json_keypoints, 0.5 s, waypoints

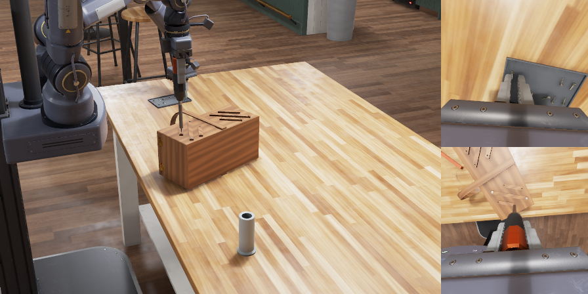R 360 -265 1091, 1 0 -100, 0 -100 0, 32. L 550 376 779, 1 1 -100, -95 -30 -1, 11. Base. Camera -83 -1859 1673, 30 85 -44, 94 -34 -1
{"right": {"points": [359.4, -265.7, 1211.3, 360.0, -239.6, 1091.3, 360.1, -291.2, 1091.2]}, "left": {"points": [548.5, 375.5, 899.0, 534.6, 371.7, 778.9, 564.5, 381.0, 779.2]}, "base": [0.0, 0.0, 0.000]}

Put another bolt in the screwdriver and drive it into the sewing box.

{"right": {"points": [359.5, -265.7, 1212.3, 360.1, -255.0, 1092.3, 360.1, -275.7, 1092.3]}, "left": {"points": [549.3, 375.0, 892.7, 535.4, 371.3, 772.6, 565.2, 380.6, 772.9]}, "base": [0.0, -0.1, 0.000]}
